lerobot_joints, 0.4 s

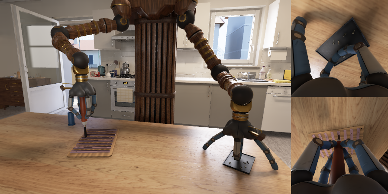R joints 51 76 -115 100 71 -68 -85, 625 -250 139, -1 1 -100, -78 62 1, 22, tips 0 -25 178, 20 -2 178, 2 16 178, -20 4 177. L joints 69 35 -77 76 31 -84 159, 637 497 5, 3 6 -100, 92 -40 1, 0, tips 0 8 162, 126 0 172, 0 -7 162, -143 0 159. Torso joints 496. Base. Camera 1362 241 408, -96 -21 -20, -22 98 1
{"right_j1.pos": 50.5, "right_j2.pos": 75.9, "right_j3.pos": -115.4, "right_j4.pos": 100.4, "right_j5.pos": 70.7, "right_j6.pos": -68.2, "right_j7.pos": -85.0, "right_grip.pos": 11, "right_thumb_x.pos": 0.0, "right_thumb_y.pos": -25.0, "right_thumb_z.pos": 177.7, "right_index_x.pos": 19.9, "right_index_y.pos": -2.4, "right_index_z.pos": 178.3, "right_middle_x.pos": 2.3, "right_middle_y.pos": 16.3, "right_middle_z.pos": 177.6, "right_ring_x.pos": -19.6, "right_ring_y.pos": 3.7, "right_ring_z.pos": 176.6, "left_j1.pos": 68.7, "left_j2.pos": 35.1, "left_j3.pos": -76.7, "left_j4.pos": 75.7, "left_j5.pos": 30.5, "left_j6.pos": -83.8, "left_j7.pos": 159.2, "left_grip.pos": 0, "left_thumb_x.pos": 0.0, "left_thumb_y.pos": 7.8, "left_thumb_z.pos": 162.0, "left_index_x.pos": 126.1, "left_index_y.pos": 0.1, "left_index_z.pos": 171.7, "left_middle_x.pos": 0.4, "left_middle_y.pos": -7.3, "left_middle_z.pos": 162.0, "left_ring_x.pos": -142.7, "left_ring_y.pos": 0.1, "left_ring_z.pos": 159.4, "t1.pos": 496.3, "forward.pos": 0.0, "left.pos": 0.0, "turn_left.pos": 0.0}

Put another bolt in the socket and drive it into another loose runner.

{"right_j1.pos": 50.7, "right_j2.pos": 75.9, "right_j3.pos": -115.4, "right_j4.pos": 100.4, "right_j5.pos": 70.7, "right_j6.pos": -68.2, "right_j7.pos": -85.2, "right_grip.pos": 3, "right_thumb_x.pos": 0.0, "right_thumb_y.pos": 5.0, "right_thumb_z.pos": 157.7, "right_index_x.pos": -22.1, "right_index_y.pos": -1.0, "right_index_z.pos": 146.3, "right_middle_x.pos": 3.1, "right_middle_y.pos": -19.8, "right_middle_z.pos": 150.6, "right_ring_x.pos": 16.3, "right_ring_y.pos": -4.2, "right_ring_z.pos": 150.6, "left_j1.pos": 68.9, "left_j2.pos": 35.0, "left_j3.pos": -77.1, "left_j4.pos": 76.0, "left_j5.pos": 29.7, "left_j6.pos": -83.6, "left_j7.pos": 159.5, "left_grip.pos": 0, "left_thumb_x.pos": 0.0, "left_thumb_y.pos": 6.5, "left_thumb_z.pos": 161.5, "left_index_x.pos": 126.0, "left_index_y.pos": 0.1, "left_index_z.pos": 171.8, "left_middle_x.pos": 0.4, "left_middle_y.pos": -4.1, "left_middle_z.pos": 159.7, "left_ring_x.pos": -136.9, "left_ring_y.pos": 0.0, "left_ring_z.pos": 163.9, "t1.pos": 496.3, "forward.pos": -0.2, "left.pos": 0.1, "turn_left.pos": 0.0}
